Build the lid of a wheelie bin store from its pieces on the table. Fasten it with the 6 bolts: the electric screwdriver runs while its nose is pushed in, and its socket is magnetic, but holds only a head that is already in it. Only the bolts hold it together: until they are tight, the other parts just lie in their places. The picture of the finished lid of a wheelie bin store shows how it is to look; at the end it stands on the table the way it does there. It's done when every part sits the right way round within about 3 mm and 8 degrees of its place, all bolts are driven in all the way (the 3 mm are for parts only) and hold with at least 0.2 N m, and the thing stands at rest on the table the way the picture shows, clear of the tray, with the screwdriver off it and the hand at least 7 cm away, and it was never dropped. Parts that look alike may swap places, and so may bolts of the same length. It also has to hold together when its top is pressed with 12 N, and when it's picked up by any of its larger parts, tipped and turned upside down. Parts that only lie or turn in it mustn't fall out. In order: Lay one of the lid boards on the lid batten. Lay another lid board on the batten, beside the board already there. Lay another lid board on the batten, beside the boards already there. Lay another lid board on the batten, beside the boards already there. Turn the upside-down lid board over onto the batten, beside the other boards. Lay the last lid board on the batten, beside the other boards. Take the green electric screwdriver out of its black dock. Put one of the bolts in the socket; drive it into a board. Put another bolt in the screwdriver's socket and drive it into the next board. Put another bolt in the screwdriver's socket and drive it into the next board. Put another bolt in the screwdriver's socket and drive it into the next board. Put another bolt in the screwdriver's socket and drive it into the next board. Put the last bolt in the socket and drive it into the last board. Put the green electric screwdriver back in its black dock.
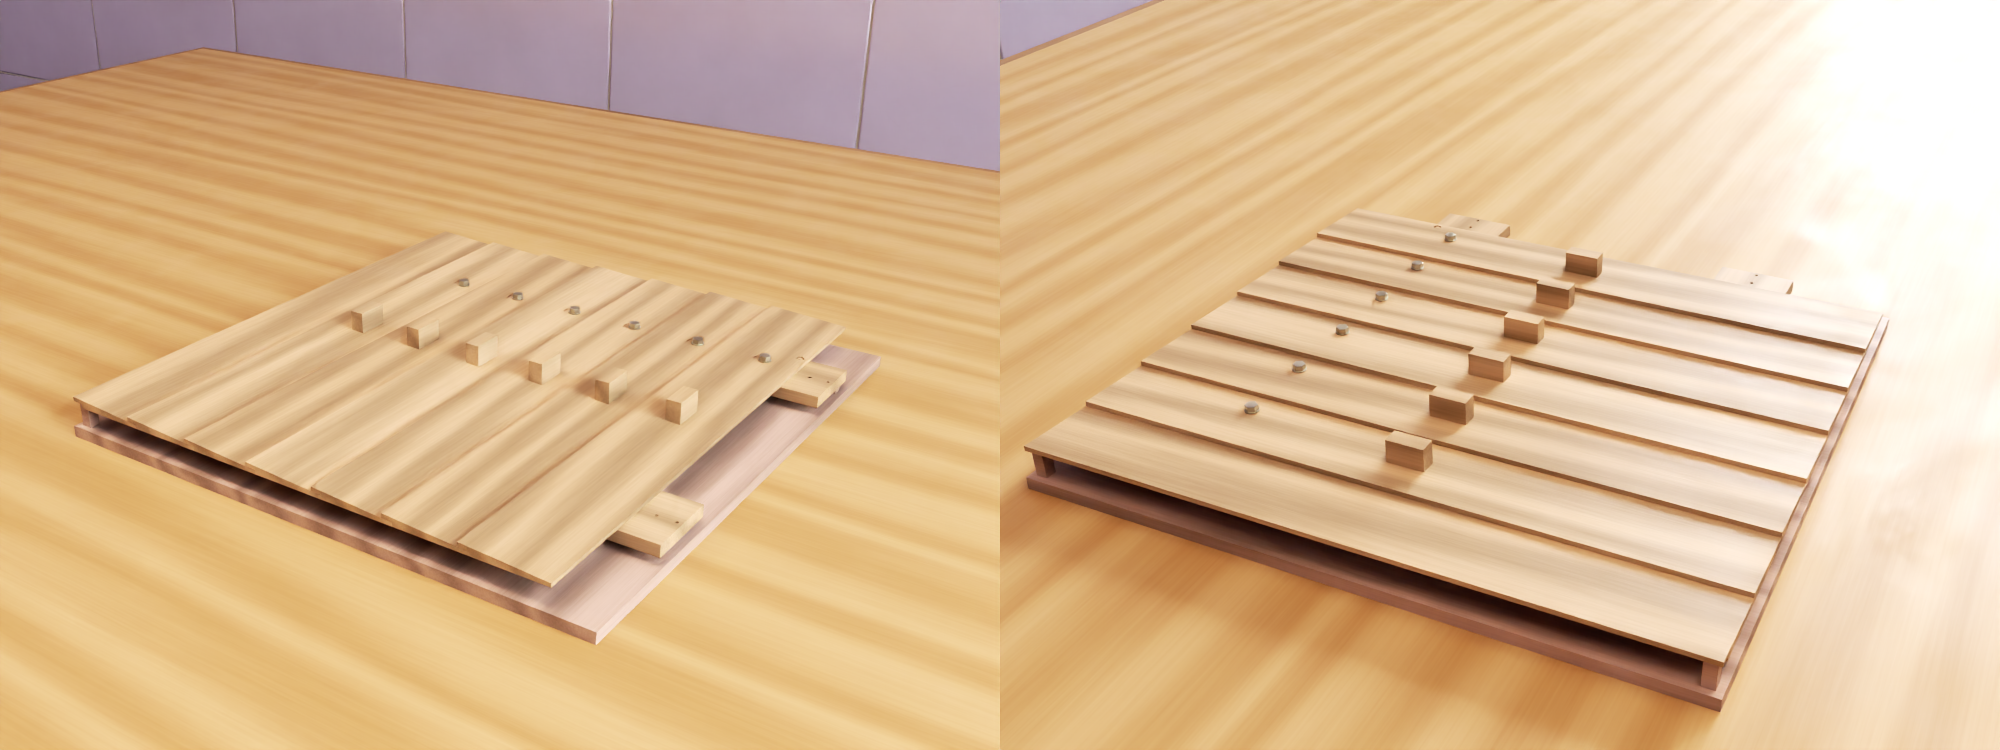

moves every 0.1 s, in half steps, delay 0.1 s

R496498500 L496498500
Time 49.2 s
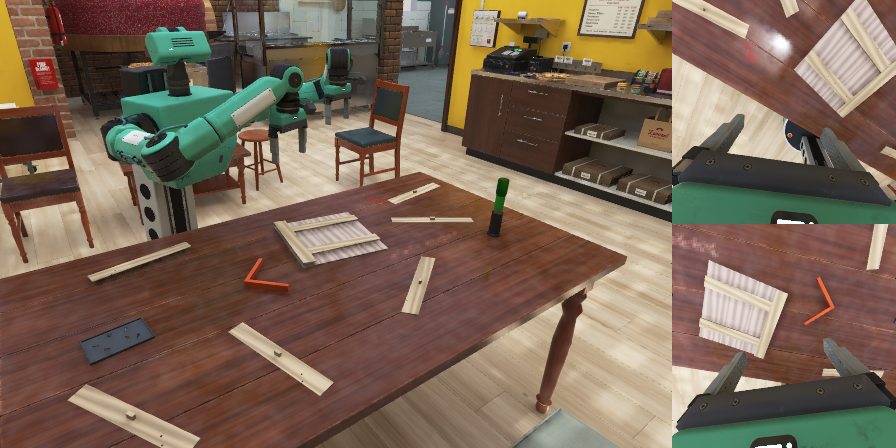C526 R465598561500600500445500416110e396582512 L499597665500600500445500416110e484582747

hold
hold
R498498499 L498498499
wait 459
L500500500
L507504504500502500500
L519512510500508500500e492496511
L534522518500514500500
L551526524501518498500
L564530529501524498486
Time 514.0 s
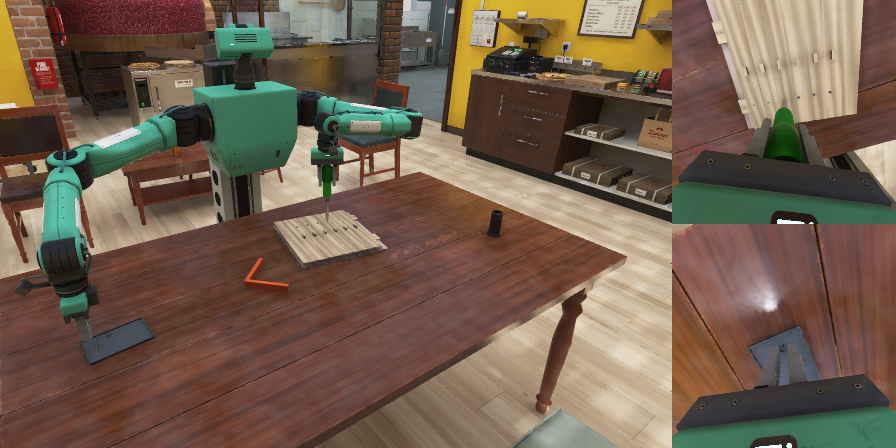C526 R354675456500600500455500589012e317602540 L491643620500600500400501492037e566600673

L510498503
L507496508
L502498510
L496498507
L495500504
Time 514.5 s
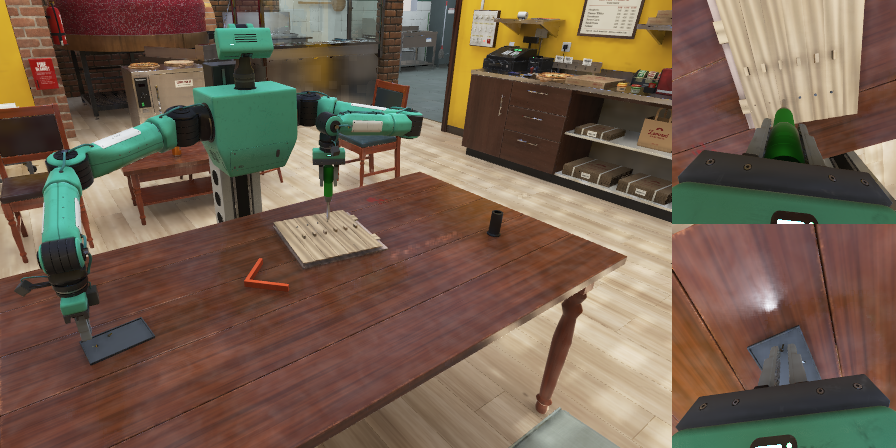C526 R354675456500600500455500589012e317602540 L492643621500600499400500492037e566601675

L497500501
hold
L502498501
hold
hold
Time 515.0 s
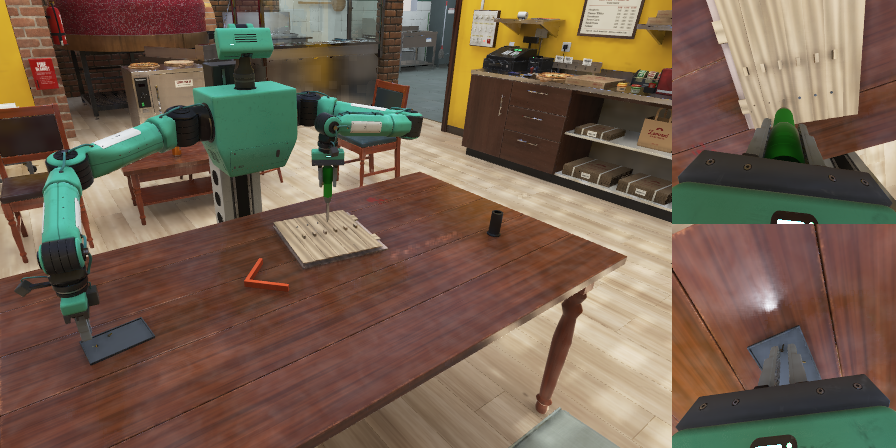C526 R354675456500600500455500589012e317602540 L491644620500600500400500492037e566601674

hold
hold
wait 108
R501498503499504502500 L501498503
R503500504499510502500 L500502504
R505502503500520500500 L500506504
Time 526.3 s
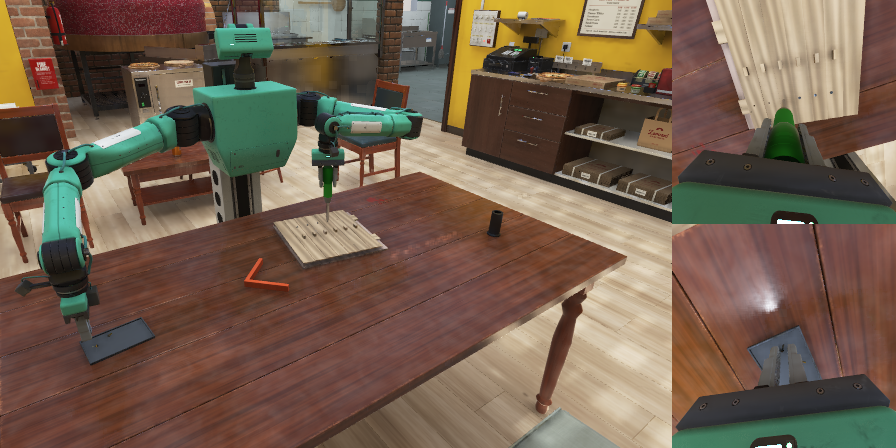C526 R354675456499600500457500590012e317602540 L491644620500600500400500492037e566601675

R508508502500536500500 L500508504
R508514502500546500500 L499510502
R510516503500544500500 L499510502
R508518502500534500500 L501510503
R507518504500520500500 L501510503
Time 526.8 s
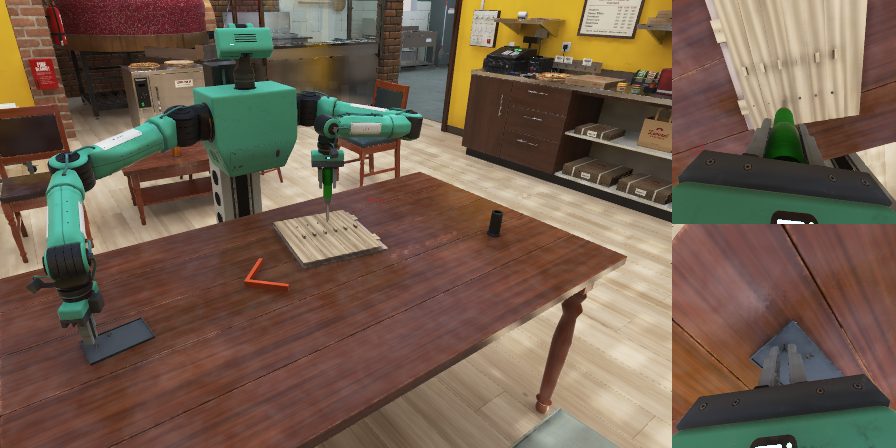C526 R356679456500600500490500599012e319604539 L491645620500600500400500492037e566602674

R504518505500510500500
R503514504 L501510503
R501510503
R499504502
R499502502
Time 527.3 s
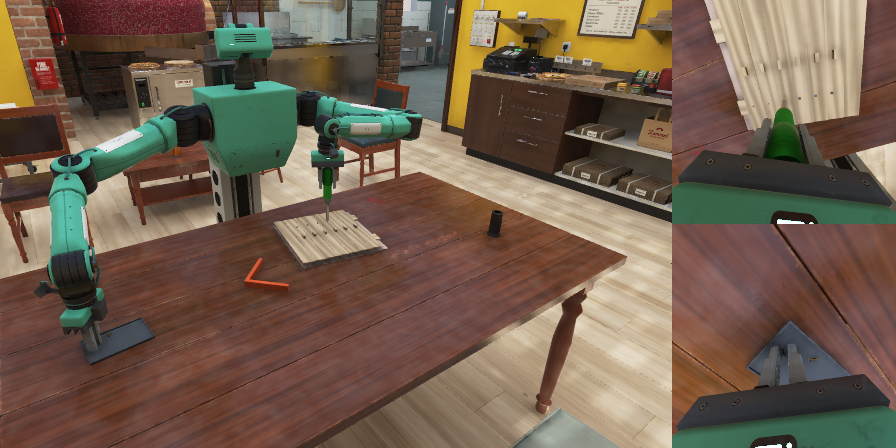C526 R357683456500600500495500600012e320605539 L491645620500600500400500492037e566602674

L501510503
R499502502500500500488
L502510501
hold
hold
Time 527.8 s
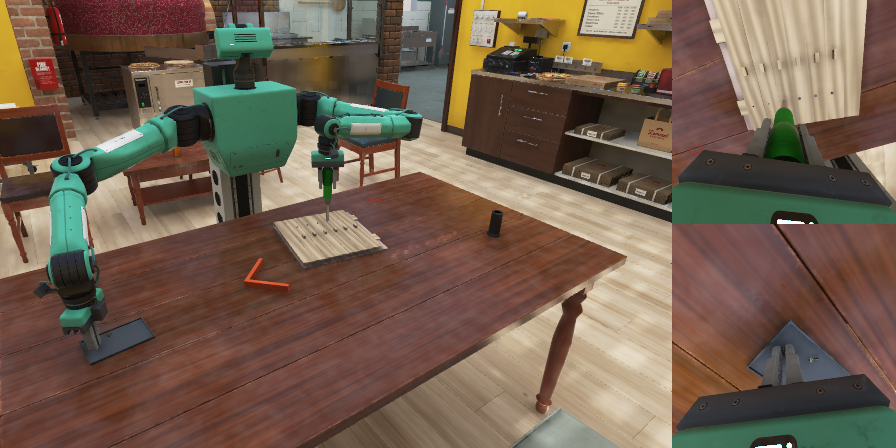C526 R357683456500600500495500600006e320605539 L491645620500600500400500492037e566602674

L501510503
hold
hold
hold
R501500503
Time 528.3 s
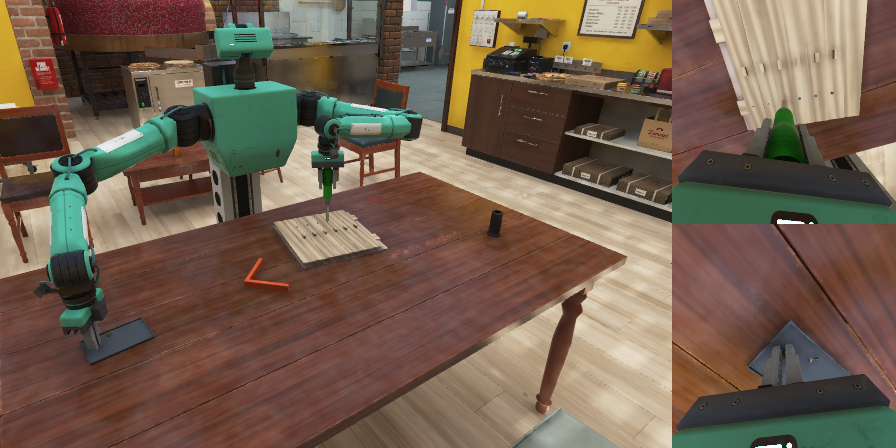C526 R357683456500600500495500600006e320605539 L491646620500600500400500492037e566602674

R501494503
R503488504 L501510503
R507484504
R509486505
R509494505
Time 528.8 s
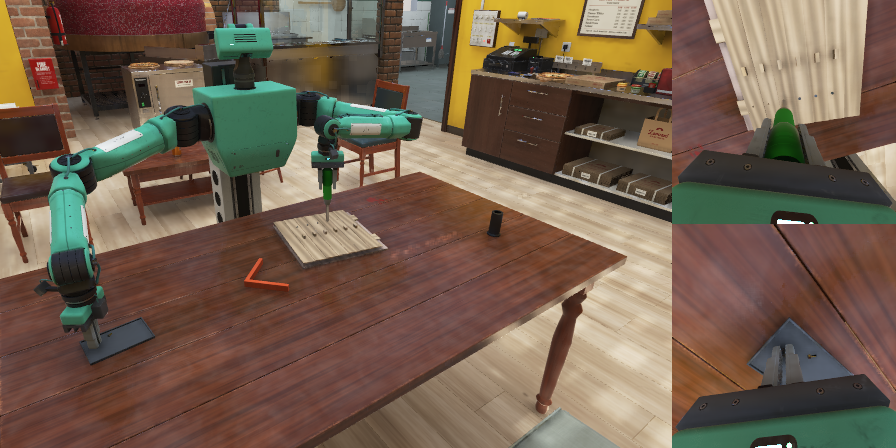C526 R358681456500600500494500600006e320604539 L491646620500600500400500492037e566602674

R505502503 L502510501
R504506502
R501508503
R498508504
R499504502
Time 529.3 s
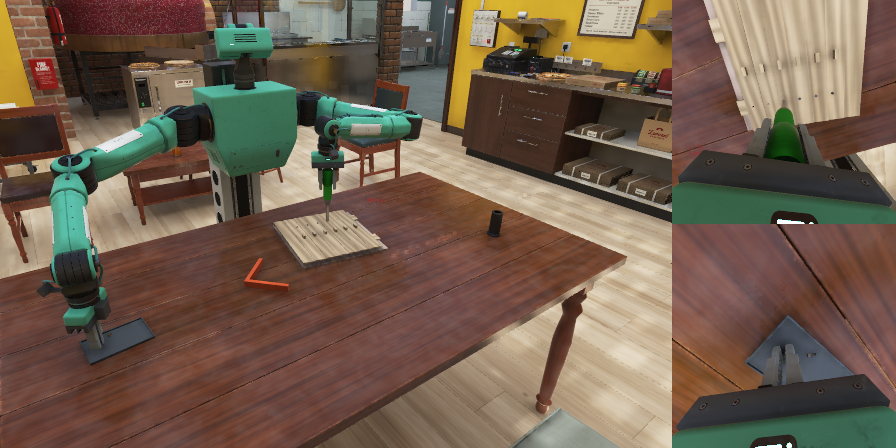C526 R358683457500600500494500600006e320605539 L491646620500600500400500492037e566602674

R499502502
R499502502499500502514
R499502502499500502506
R500502500500500500500 L499510502
hold
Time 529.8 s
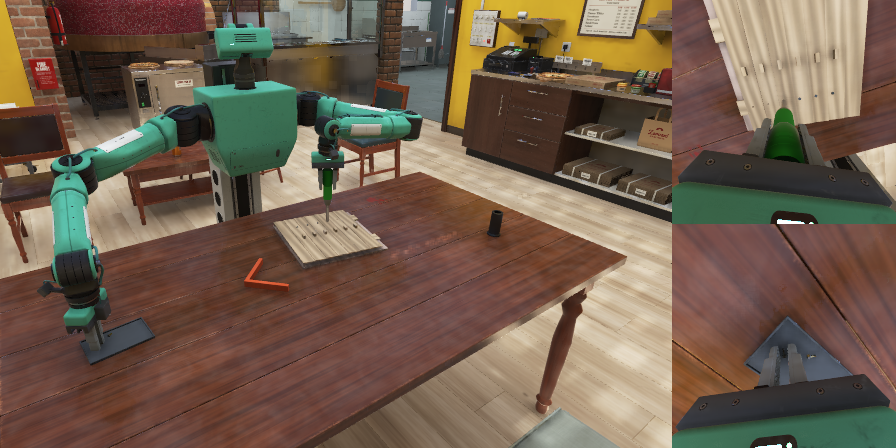C526 R358683457500600500494500600012e320605539 L491646620500600500400500492036e566602674

hold
hold
hold
hold
R502500501
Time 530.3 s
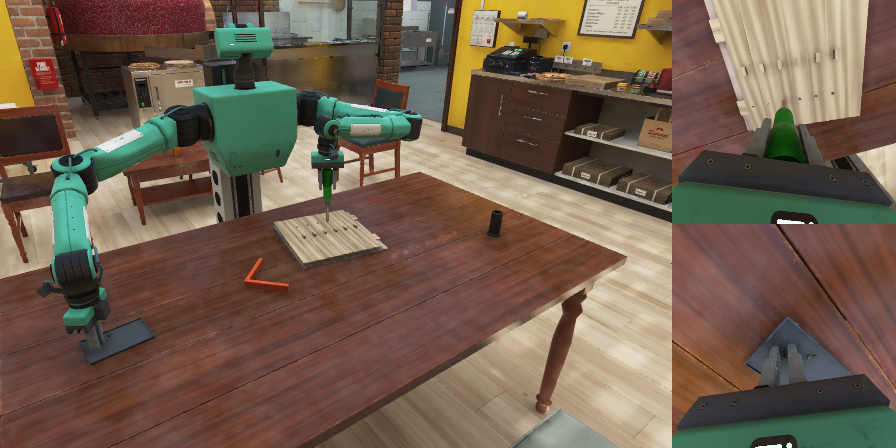C526 R358683457500600500494500600012e320605539 L491646620500600500400500492037e566602674

R500494500
R500484500
R498476499
R496472503
R494472503
R495476502
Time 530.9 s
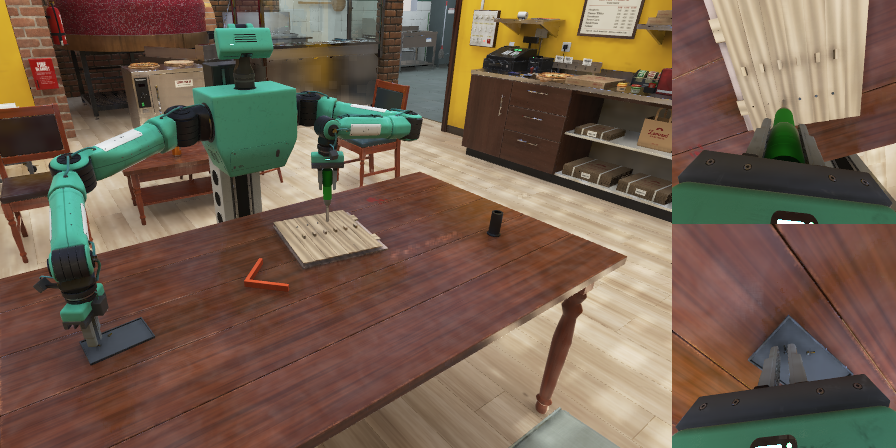C526 R357678456500600500495500600012e319604539 L491646620500600500400500492037e566602674

R497482501
R497488501
hold
hold
hold
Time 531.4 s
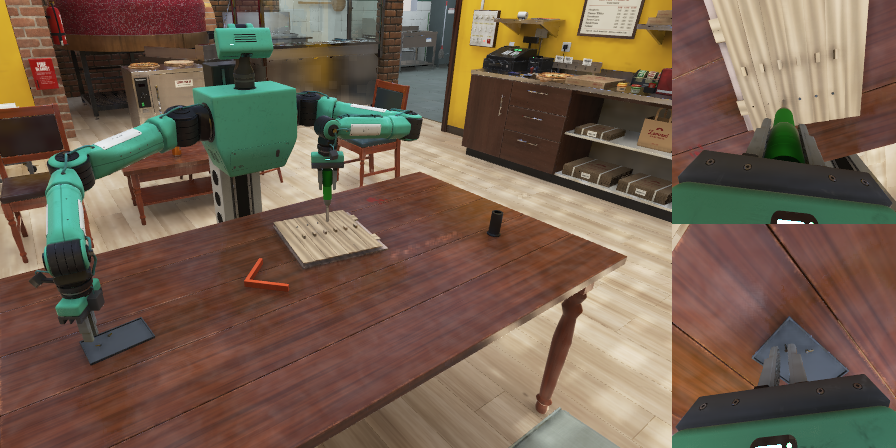C526 R356676456500600500494500600012e318603539 L491646620500600500400500492037e566602674

hold
hold
hold
hold
hold
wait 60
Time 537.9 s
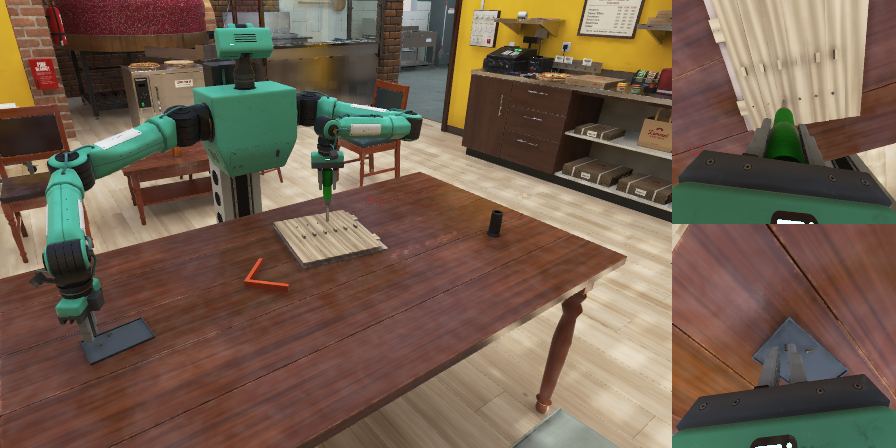C526 R356676456500600500494500600012e318603539 L491646620500600500400500492037e566602674

hold
hold
hold
hold
hold
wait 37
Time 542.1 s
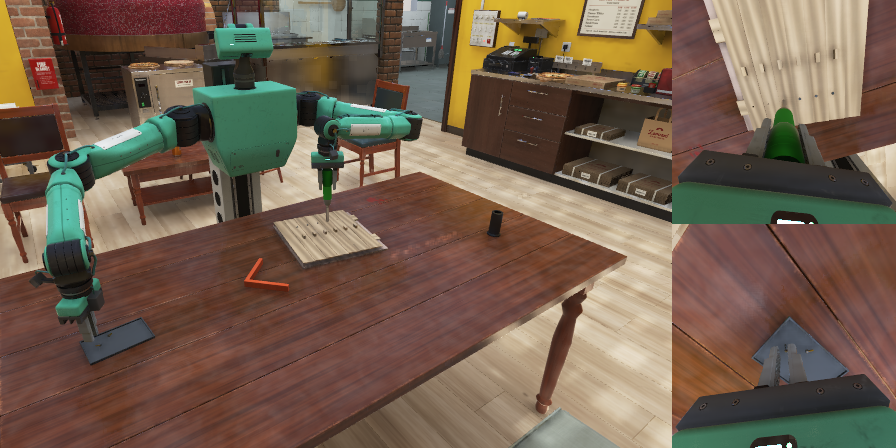C526 R356676456500600500494500600012e318603539 L491646620500600500400500492037e566602674

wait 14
R501500503500500500503
R500506504500498500500
R500514504500498500494
R500524504500498500500e506502497
R500526504500498500500
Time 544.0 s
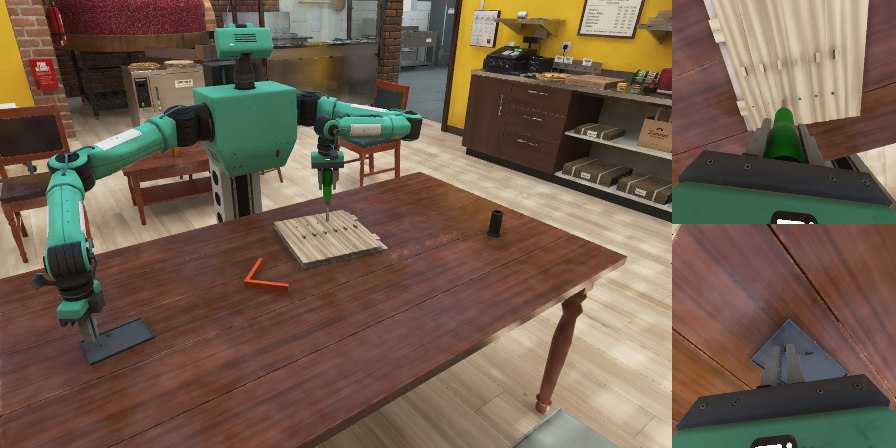C526 R356679457500600501493499600008e319603539 L491646620500600500400500492037e566602674

R501522503
R503514504
R501508503
R501502503
hold
R499502502500500500492
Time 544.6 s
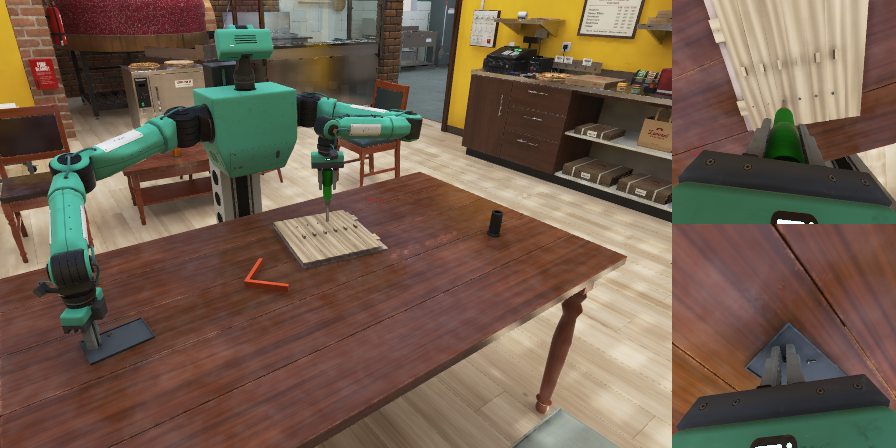C526 R356683457500600500493500600008e319604539 L491646620500600500400500492037e566603674

hold
hold
R501502503
hold
hold
hold
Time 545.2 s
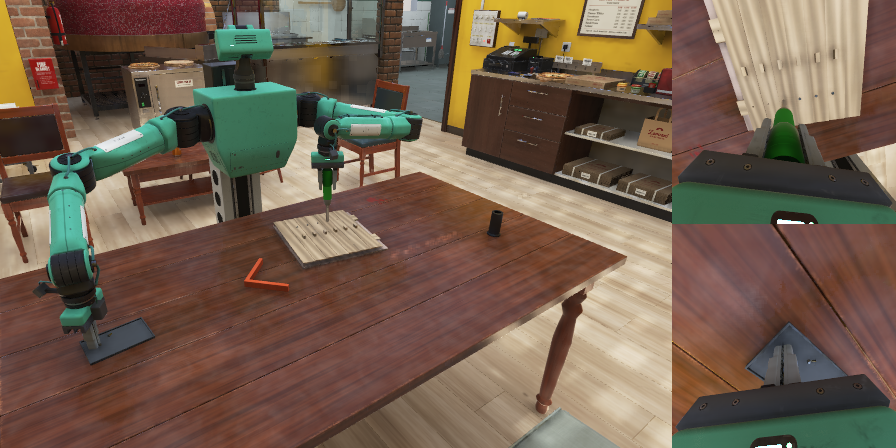C526 R356683457500600500493500600002e319604539 L491646620500600500400500492037e566603674

hold
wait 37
R501498503 L502504501
R502492505 L501498503
R508482511 L501496503500498500500
R515470519500498500500 L500496504498494499500
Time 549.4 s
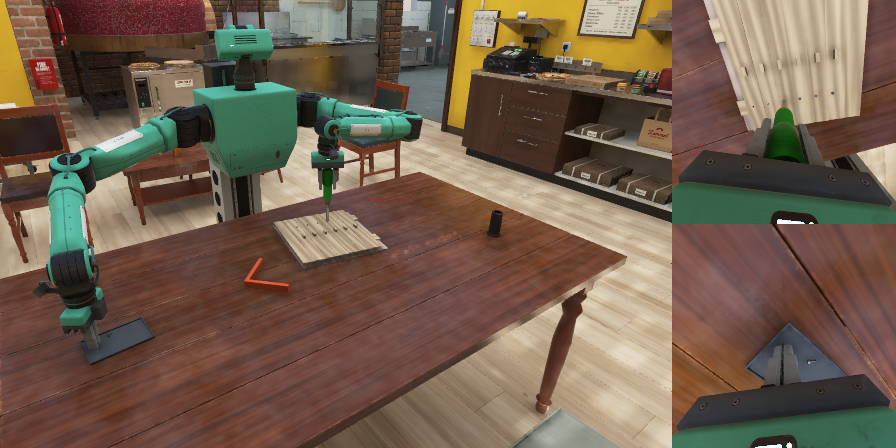C526 R356682457500600500493500600002e318604539 L491646620500600500400500492037e566602674

R530466534502496496500 L500494504498492499500
R542468549506494492500 L501488503
R554476565512488486500 L500476500
R563484574517482480500 L496460498500500500500
R570490582520478474500 L491460491
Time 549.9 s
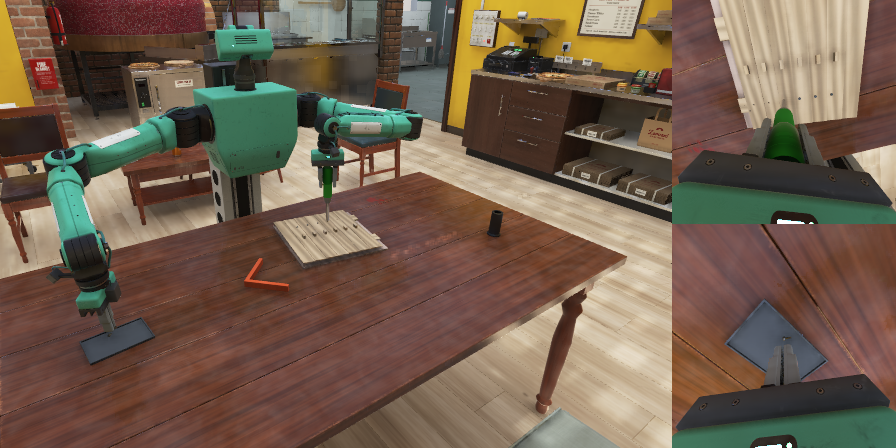C526 R366675468507600506486495599002e313602542 L491642620500600500401500488037e566600673

R574494586522476471500 L483464480499500502500
R578494588522474466500 L471474465498500504500e485484456
R583496591525472461500e499508502 L459482449495500506500
R586494590523472456500 L449490437491502509500e475502440
R583496591522472453500e501528503 L443496432487502511500
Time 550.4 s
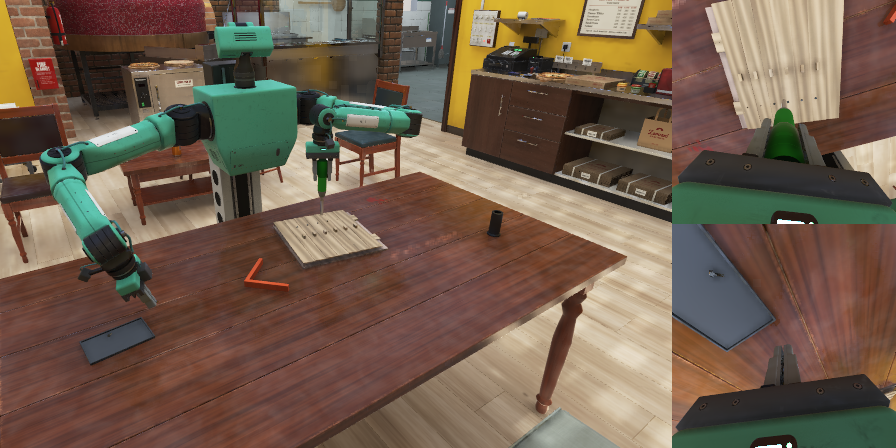C526 R386674491530591530461483590002e311603544 L484636611497600498401497488037e561598660

R584490594521474452500 L442492426484500514500
R582498597520474454500 L440498425484500517500
R581492590515478454500 L440494421481502519500e471518453
R574496582513482457500 L435500421480502521500
R562494571511486465500 L436502419478502520500
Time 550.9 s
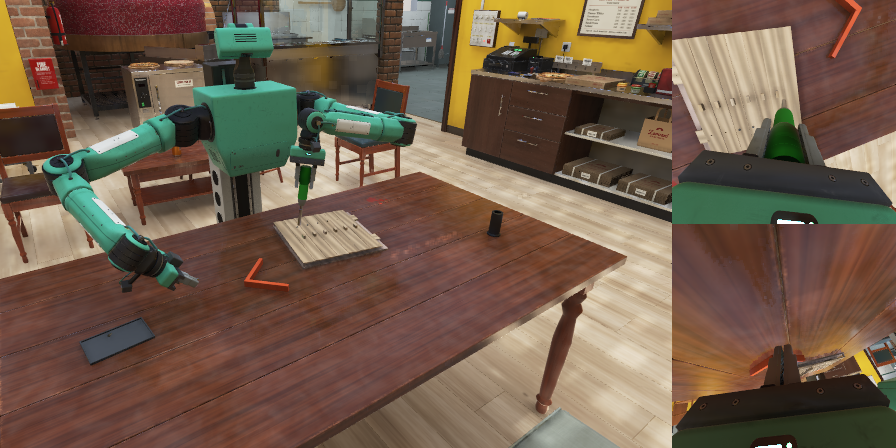C526 R406673514552567552436490576002e311609545 L469635590484597484402482491037e554602646

R553492562508490472500e512516495 L435498414478502520500
R545492553505494478500 L433498413477502522500
R538492545504496484500 L432500415478500520500
R527494535503496490500 L435502418481500519500
R517494523501498494500 L434500423482502518500e458528460
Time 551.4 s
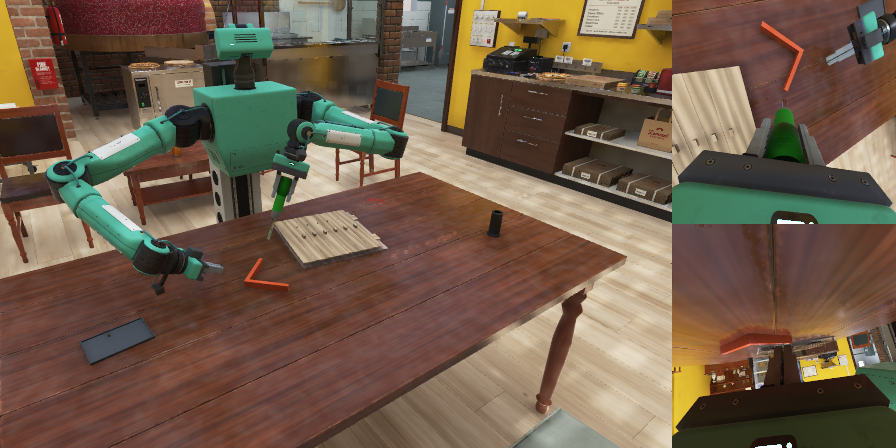C526 R418672528560552561430499571002e312612545 L452636567467589467407464497037e544611634

R510496512 L443498432484502514500
R503496506501500498500 L453496444487500511500
L465496455491500509500
L474496464492500507500
L480494474
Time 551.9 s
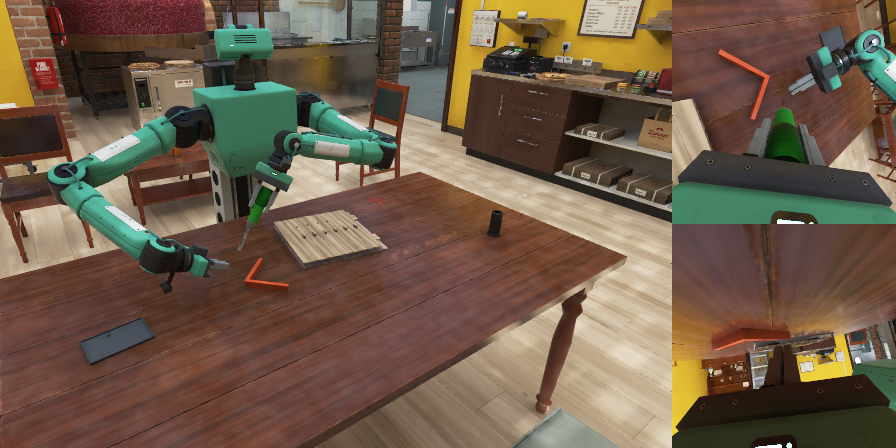C526 R419671530561550561429500571002e312613545 L440636550458581459411455502037e535615626

L488494485496500503500
L495496493
hold
L501496503499500502500
hold
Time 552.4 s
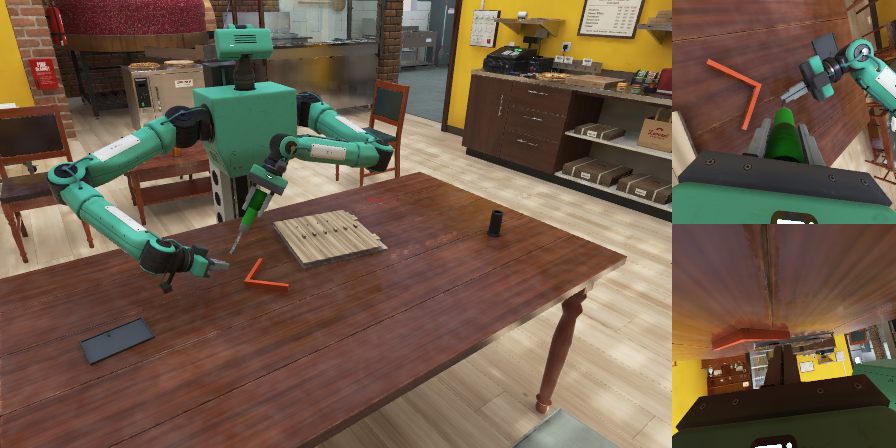C526 R419671530561550561429500571002e312613545 L437636547457579457411454503037e533615625

hold
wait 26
L498504504
L496514507
L494520503
L494518499
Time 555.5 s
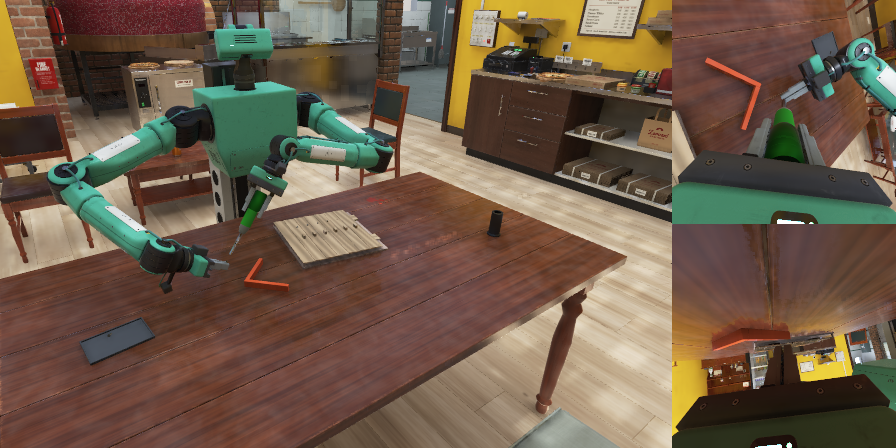C526 R419671530561550561429500571002e312613545 L437638547457579457412453503037e533617625

L493514496
L494508499
L494502499
L496500500
L496500500
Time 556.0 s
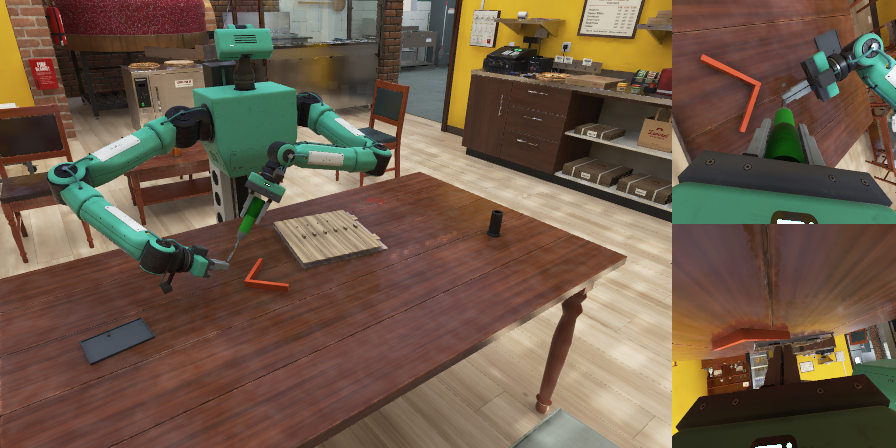C526 R419671530561550561429500571002e312613545 L435642546457579457412453503037e531619624

L498498499
R501494503496500503500 L496498498498502499500
R501494503495500506500 L496496500495508497500e497490496
R499494502486500513500 L497496501489516490500
R499494502480498521500 L499498502485526485500
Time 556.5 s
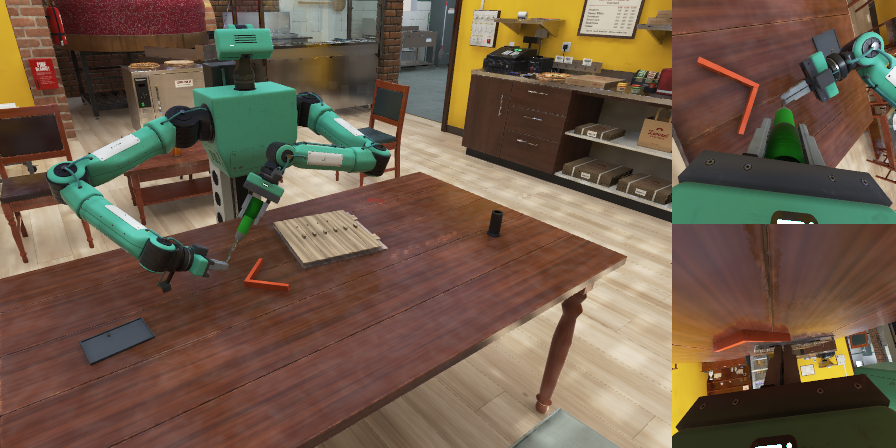C526 R419671530559554560429500571002e311611545 L434642545457579457411455507037e531617623

R500494500476500524500 L499500502477540479500
R500494500476500524500 L501498503469554473500
R498494499481500519500 L500496504461566466500
R499494502488500514500 L500498504458576460500
R499496502494500508500 L498498504456578459500
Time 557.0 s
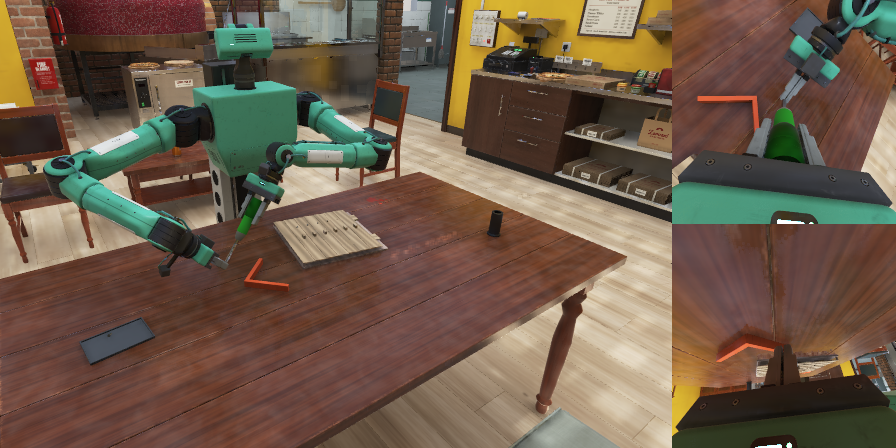C526 R418671529547575547429500570001e312607544 L434642545456579456418485555037e532611623

L498498504455580456500e505462496
L498498504458574460500
L500498504466562466500
L500498504479540480500
L501498503491518491500
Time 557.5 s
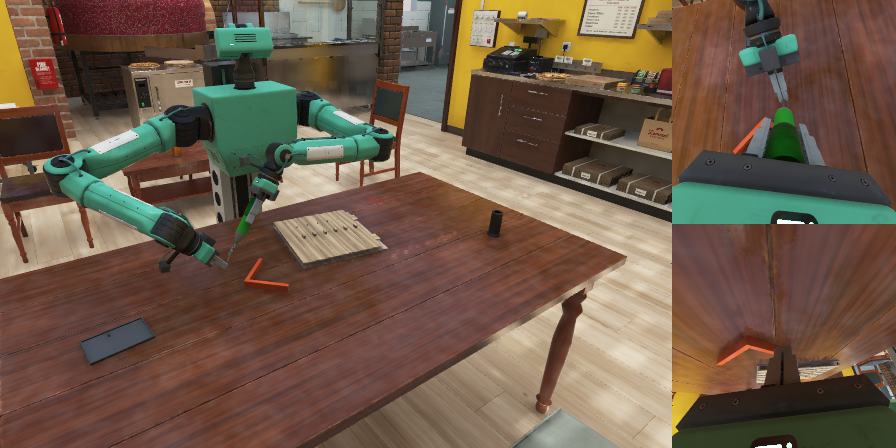C526 R418671529545577546429500570001e312607544 L434642545457579456469532589037e533604623

hold
hold
L498498504500500500500
hold
hold
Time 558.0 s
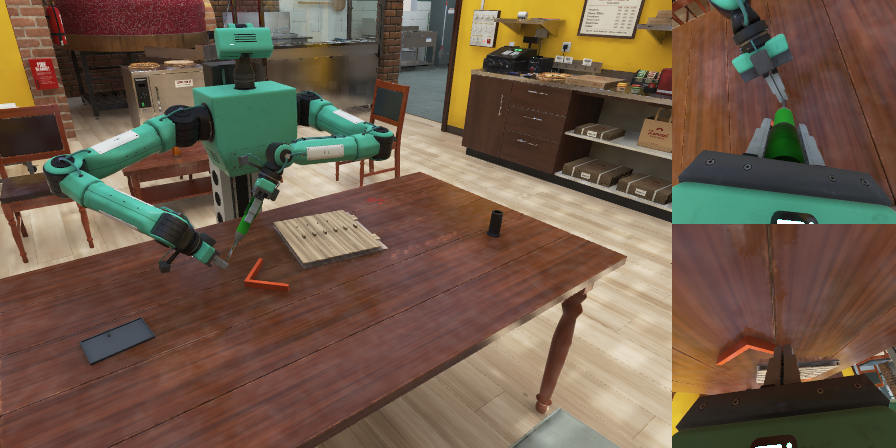C526 R418671529545577546429500570002e312607544 L434642545457579456473535590037e533604622

hold
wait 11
R503498504500500500515
R503498504500500500510
R501498503
hold
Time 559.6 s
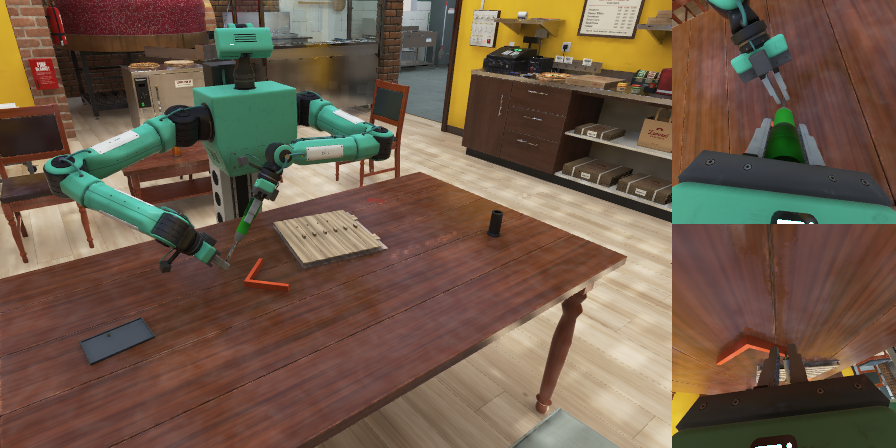C526 R419671529545577546429500570012e312607544 L434642545457579457473534590037e533604622

R497496501 L503494504
R496492498 L505490507
R490490493501504503500 L511484510
R479488484503508506500 L516480517500500500500
R469488473506518514500 L524480528501500498500
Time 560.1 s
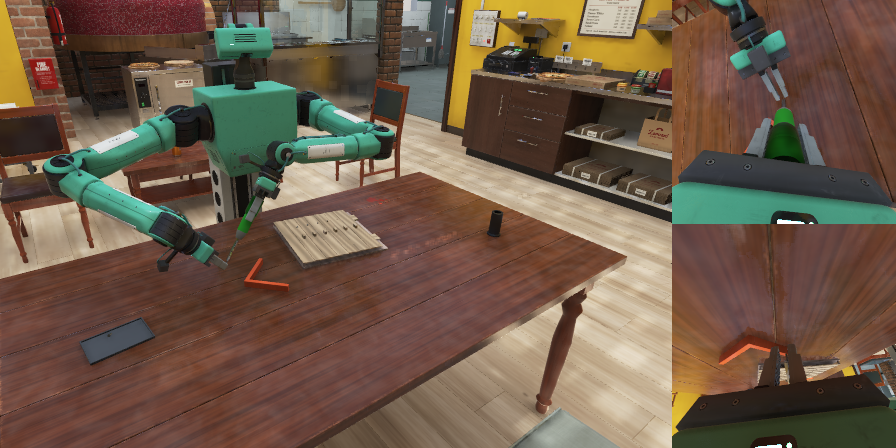C526 R416669527544577545431497572012e311606544 L435640547457579457473534590037e535603624

R459492463510532523500 L534484543505500496500
R452496454515546532500 L545486555505500494500
R446500449517558541500 L553488566509500491500e543474538
R445500446519568546500e498482499 L561490573511500488500
R444500448517572545500 L566492577512500486500
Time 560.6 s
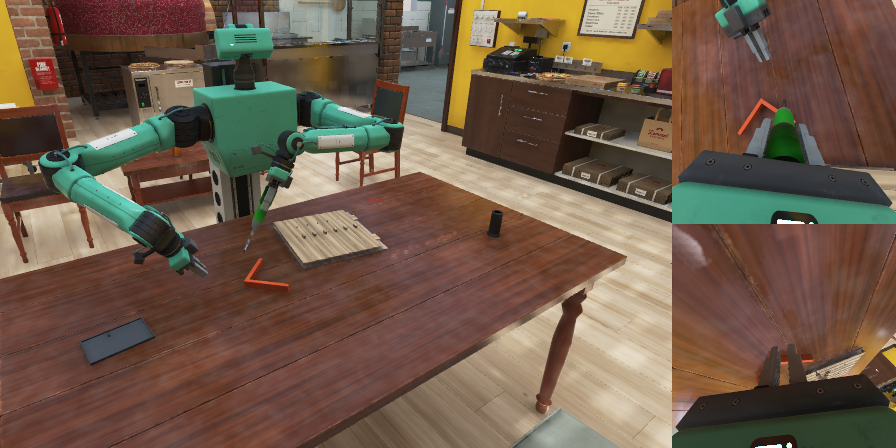C526 R404669514538585538472471592012e308603546 L447638561462585463475530592037e545597633

R447500450515574544500 L567492578515500485500
R449504455513576543500 L567494578515500485500
R454502453510578541500 L565490575515502485500
R452502454508580540500 L566490577516502483500
R452500454507582538500 L565490579516500482500
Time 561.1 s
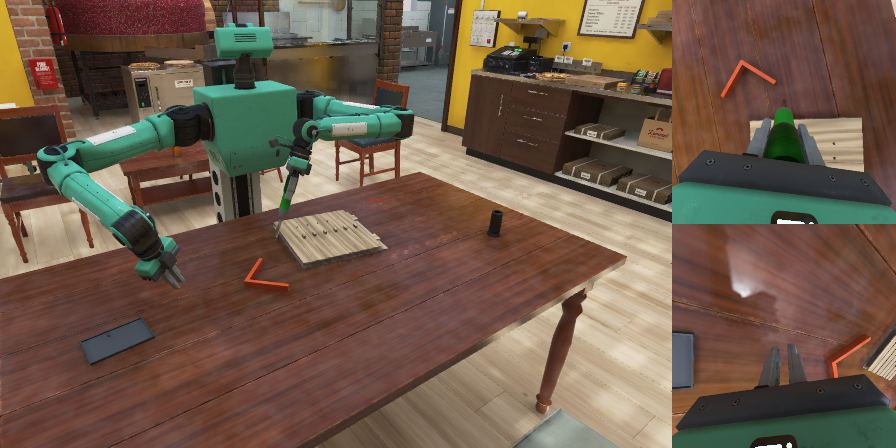C526 R391670501525593526548465580012e307600546 L463636581474593474479520596037e555591646

R453500457505582534500 L564492581516500482500
R453500455502582530500 L567490583518500482500e528470555
R455500456500582530500e505492496 L569490584517500484500
R454498453499580527500 L570492582516500483500
R452496450496580525500 L567492578515500485500
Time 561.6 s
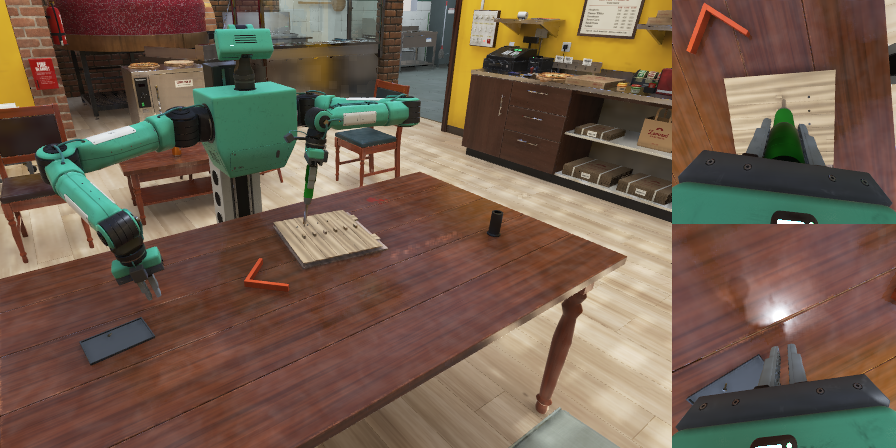C526 R379670488513598513596484523012e307598546 L480634602489599489481509598037e562583662

R447502450493578521500 L562498575514500487500
R450502449492572519500 L557498568511500488500
R453504453492562516500 L551502563510500489500
R457506457493552512500 L545508555506500492500
R462508464494538508500 L537512546505500494500
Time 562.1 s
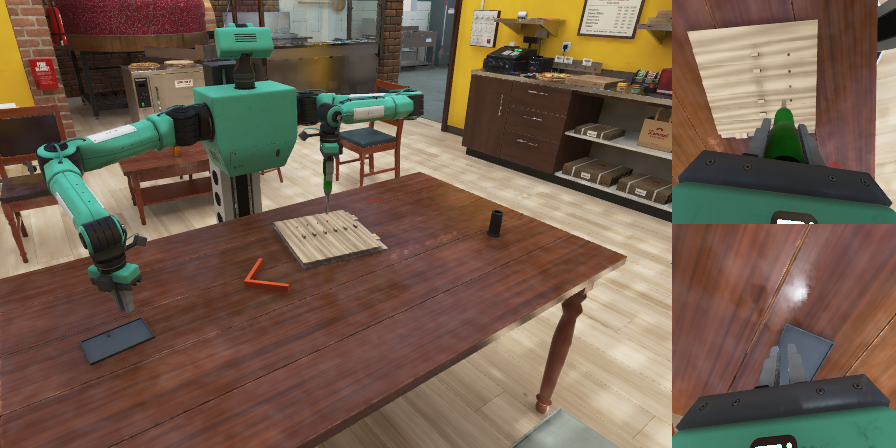C526 R367672475502600503593499464012e308599545 L494635619498600498482501598037e567583678

R470510471495524504500 L530514538
R478510477496512503500 L520512526
R487508486 L514510516
R493504496 L506506510
R497500501
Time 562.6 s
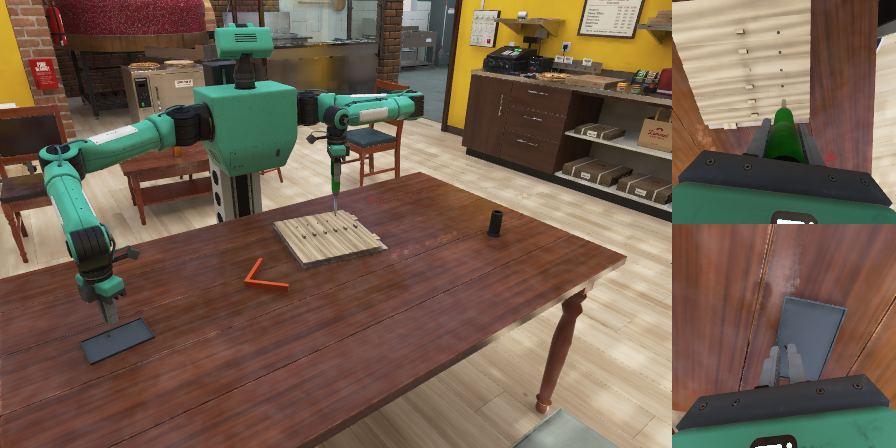C526 R362675469501600500588500453012e310600544 L499639625500600500482500598037e568586686

L499498502501500498500
R499496502
L501496503
hold
hold
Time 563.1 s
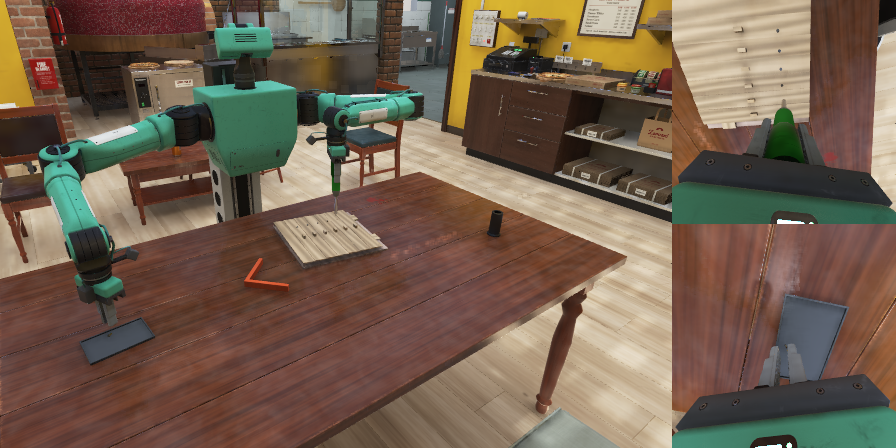C526 R361675469500600500589500454012e310600544 L498639625500600500482500598037e568585686

hold
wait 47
L504504502
L507512499
L507514499
L503510499
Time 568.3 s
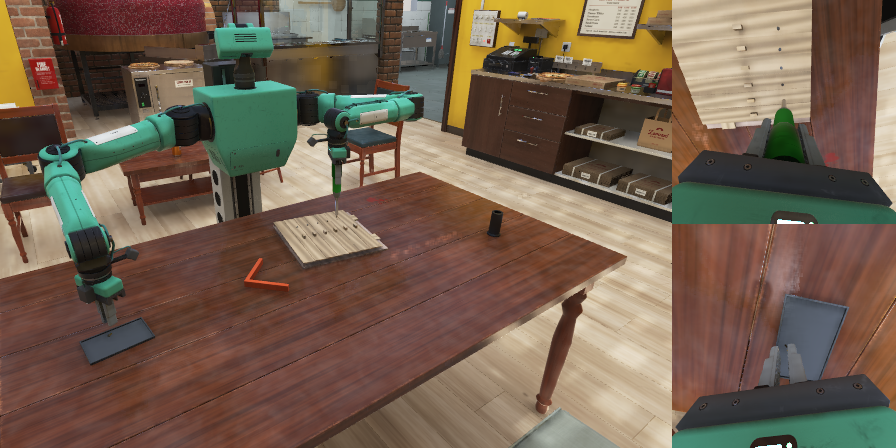C526 R361675469500600500589500454012e310600544 L500641624500600500482500598037e568587686

L499508502e500500500
Re505494494 L498506504
L501500503
L504500502
L504500505
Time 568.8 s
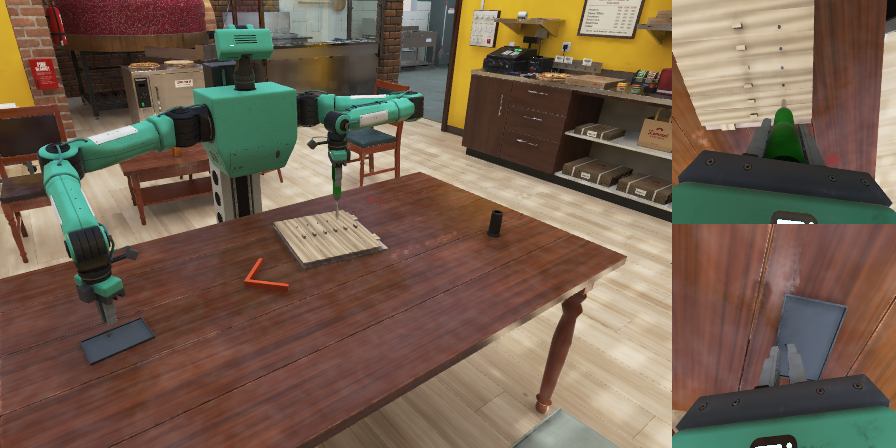C526 R361675469501600500589500454012e310599544 L500643624500600500482500598037e568586686

L504500509
L500500509
L495500506
L494498499
L497496494
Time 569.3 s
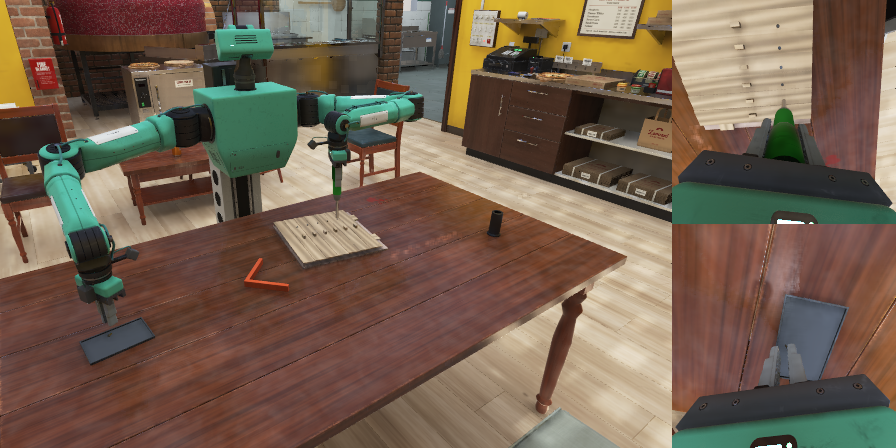C526 R361675469500600500589500454012e310599544 L499643625501600500482500598037e568587686

L503496495
L507496499
L507498504
L504498509497500501500
L500498509
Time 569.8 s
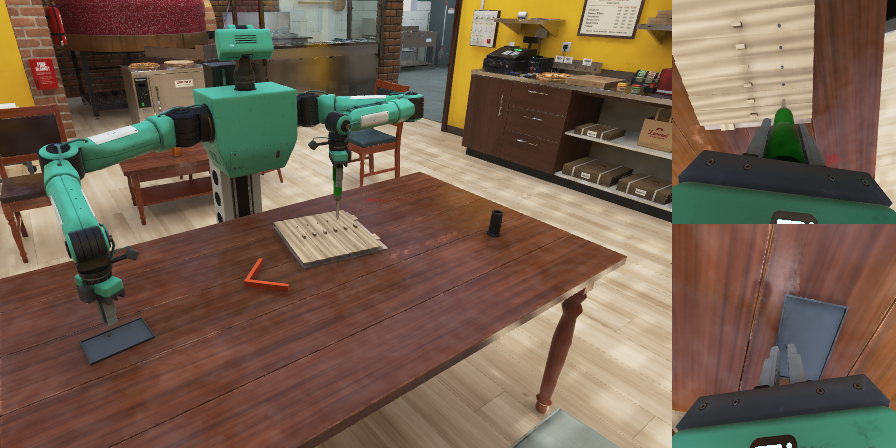C526 R361675469500600500589500454012e310599544 L500643624500600501482499598037e568587687

L497498505
L497498501
L498498499
hold
L501498503
